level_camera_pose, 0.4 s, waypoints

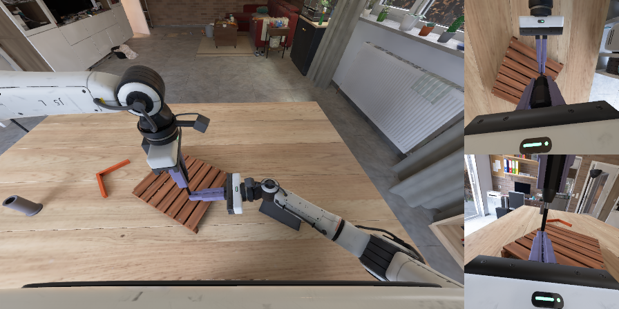R -132 500 233, -99 12 -3, -3 0 100, 2. L -140 383 233, 0 100 0, 16 0 -99, 29. Base. Head 0 50. Camera 580, 0 77 64, 100 0 0
R467625308401512497497500600002 L465596308500600500516500401029 B500500500 E500500

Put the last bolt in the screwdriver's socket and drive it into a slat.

R467625308401511497497500600000 L465596308500600500527500404000
